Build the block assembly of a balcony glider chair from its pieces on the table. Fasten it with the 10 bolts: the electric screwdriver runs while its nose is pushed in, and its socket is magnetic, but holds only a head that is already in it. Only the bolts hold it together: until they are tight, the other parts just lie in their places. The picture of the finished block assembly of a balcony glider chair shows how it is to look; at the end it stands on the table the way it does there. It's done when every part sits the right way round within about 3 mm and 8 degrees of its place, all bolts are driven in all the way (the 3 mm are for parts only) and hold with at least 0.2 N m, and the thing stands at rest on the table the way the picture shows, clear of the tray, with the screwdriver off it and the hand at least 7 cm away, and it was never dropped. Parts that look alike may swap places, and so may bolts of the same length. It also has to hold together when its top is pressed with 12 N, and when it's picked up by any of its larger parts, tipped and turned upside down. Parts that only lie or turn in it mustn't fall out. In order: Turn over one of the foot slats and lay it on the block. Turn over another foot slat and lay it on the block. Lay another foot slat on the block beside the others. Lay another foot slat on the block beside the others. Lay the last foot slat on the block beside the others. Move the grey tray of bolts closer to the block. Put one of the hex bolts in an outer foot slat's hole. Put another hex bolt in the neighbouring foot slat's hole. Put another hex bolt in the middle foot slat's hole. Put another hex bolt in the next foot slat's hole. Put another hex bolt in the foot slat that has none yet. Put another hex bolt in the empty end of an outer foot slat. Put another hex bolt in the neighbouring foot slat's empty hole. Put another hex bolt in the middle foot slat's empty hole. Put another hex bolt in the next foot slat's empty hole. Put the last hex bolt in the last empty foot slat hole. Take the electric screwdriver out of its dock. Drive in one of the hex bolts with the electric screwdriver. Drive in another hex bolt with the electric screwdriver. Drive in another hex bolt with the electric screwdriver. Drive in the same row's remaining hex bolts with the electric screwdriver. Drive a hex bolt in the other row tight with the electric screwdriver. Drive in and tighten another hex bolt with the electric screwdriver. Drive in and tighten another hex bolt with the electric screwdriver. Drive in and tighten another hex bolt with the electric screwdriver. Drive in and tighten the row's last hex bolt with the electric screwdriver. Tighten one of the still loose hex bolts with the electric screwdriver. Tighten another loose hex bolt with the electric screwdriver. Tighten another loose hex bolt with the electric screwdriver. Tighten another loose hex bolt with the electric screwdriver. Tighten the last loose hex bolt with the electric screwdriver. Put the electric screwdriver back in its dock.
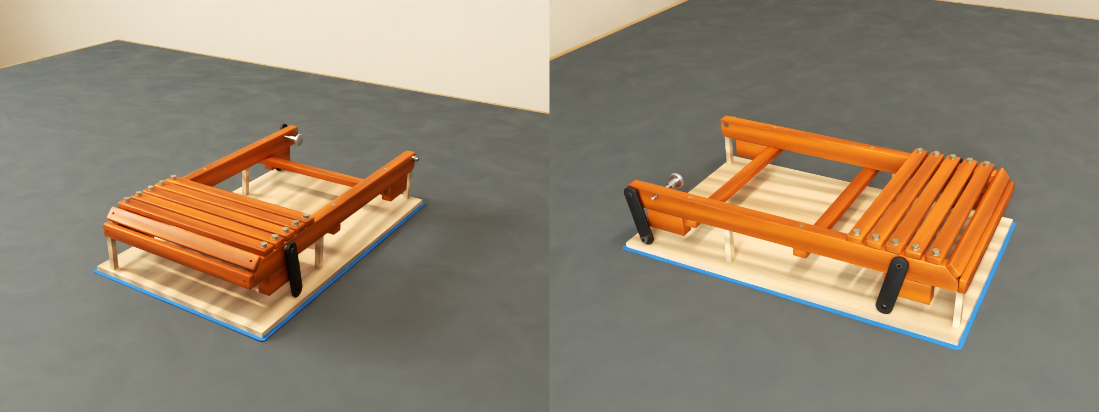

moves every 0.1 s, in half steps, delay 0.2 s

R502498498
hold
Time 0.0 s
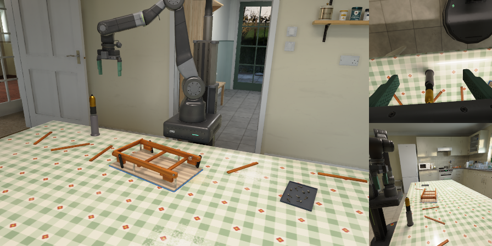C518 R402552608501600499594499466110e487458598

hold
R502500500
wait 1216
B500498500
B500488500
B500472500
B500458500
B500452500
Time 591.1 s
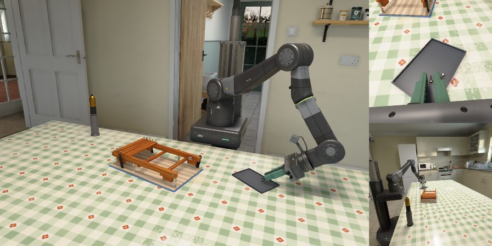C518 R578620466425559529535499594010e603516505

hold
hold
hold
hold
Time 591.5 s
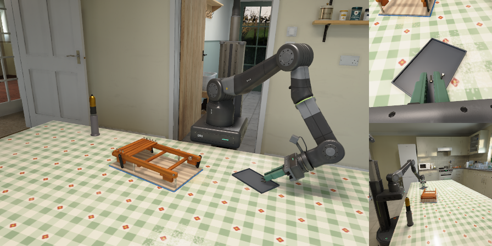C518 R578620466425559529535499594010e603515505

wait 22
R502500502
R508504501500498500500
R510508499
R504512500
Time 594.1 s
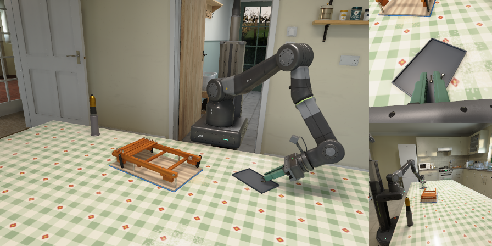C518 R578621466425559529535499594010e604516505

R498512502
R491506505
R487500507
R487500507
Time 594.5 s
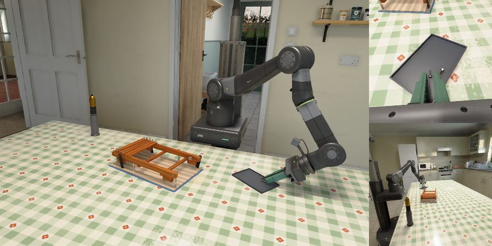C518 R579623465424559528534499594010e604518505

R491502505
hold
hold
hold
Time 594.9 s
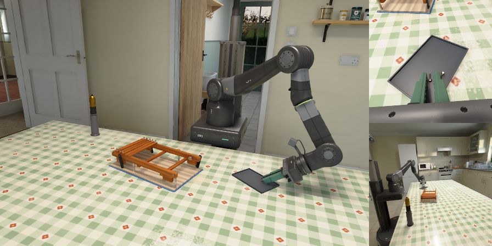C518 R577624466424559528534499594010e603517505

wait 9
R498500502500500500490
hold
hold
hold
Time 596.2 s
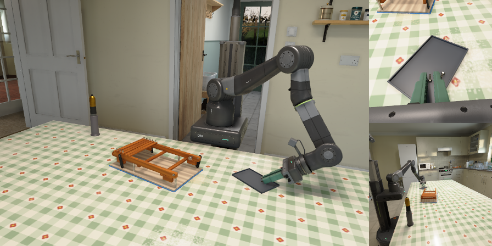C518 R577624466424559528534499594010e603517505

hold
hold
hold
hold
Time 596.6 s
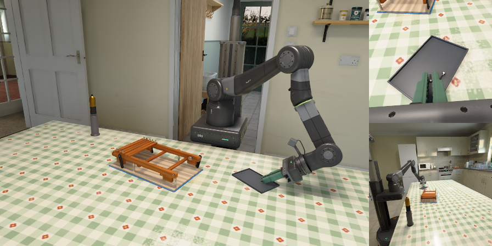C518 R577624466424559528534499594006e603517505

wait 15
R500496502
R500484500
R494468501496502498500
R481452504490508497500
R467448506486516498500
R455458507480522500500
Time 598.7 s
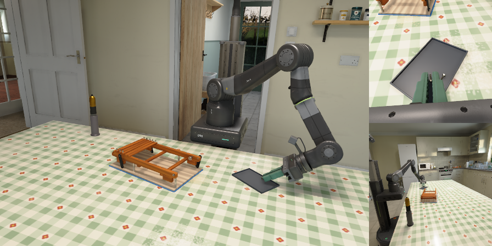C518 R577620466425559528535500594006e602514506

R447468508476526499500
R447472510476528501500
R449474510475528503500
R451480508475528505500
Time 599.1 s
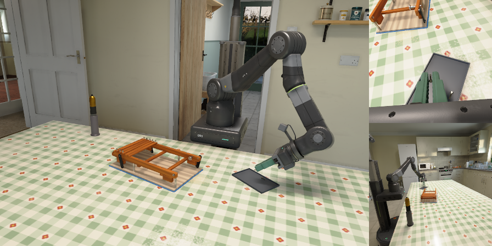C518 R566611467431565531551514585006e591502508

R449482508475528505500
R449484510475528503500
R449486510475528503500
R449488510477528503500
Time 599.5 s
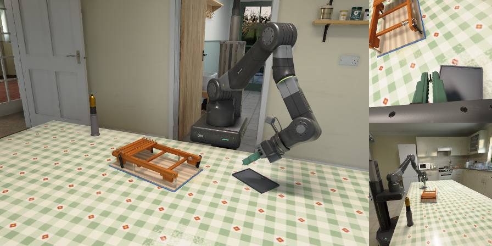C518 R555607469435569533566530569006e583496509

R451490508477528505500
R453492509477528505500
R453492509477530505500
R449490508477530505500
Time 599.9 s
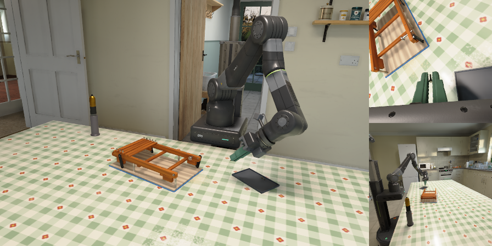C518 R545605471440572534577543547006e575491510

R449490508477530505500
R449488508477528505500
R449488510479528506500
R449488508479530506500
